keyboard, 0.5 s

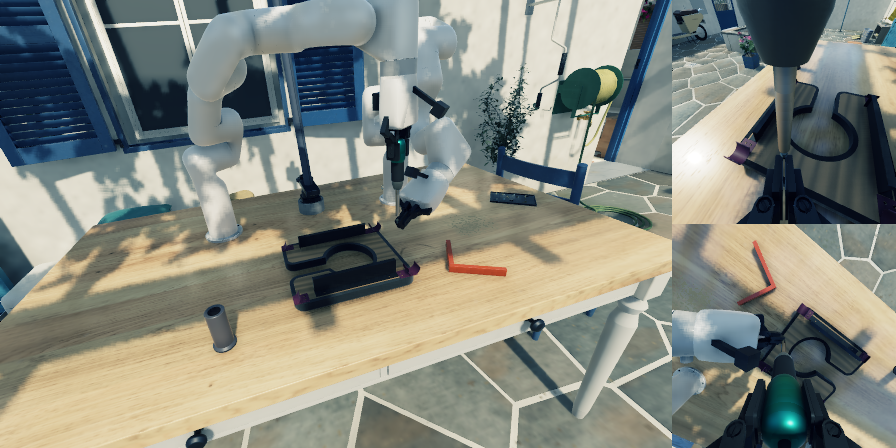R 129 172 694, 1 100 0, -62 0 -79, 36. L 150 366 711, -67 49 -55, -63 0 78, 2. Camera 487, -4 46 89, 100 8 0

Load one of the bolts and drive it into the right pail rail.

R> x36 L> d1 r11 x1
